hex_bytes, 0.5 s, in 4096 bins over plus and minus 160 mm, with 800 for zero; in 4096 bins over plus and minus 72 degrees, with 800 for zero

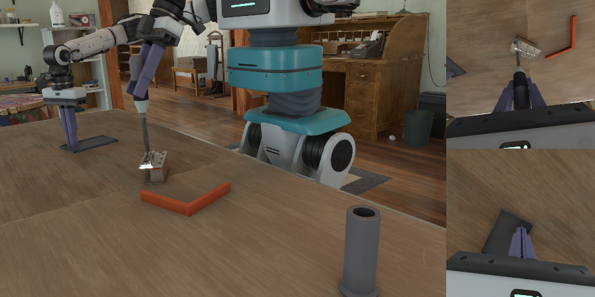R -478 308 1101, 0 100 0, -92 0 40, 2. L -201 121 836, -41 87 -29, 58 0 -81, 34. Base. Camera 323, -1 30 95, 100 5 0

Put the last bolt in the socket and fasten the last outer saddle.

8017EB79A80B80F7F2FFF7FC8058048017FD800FFF800800800
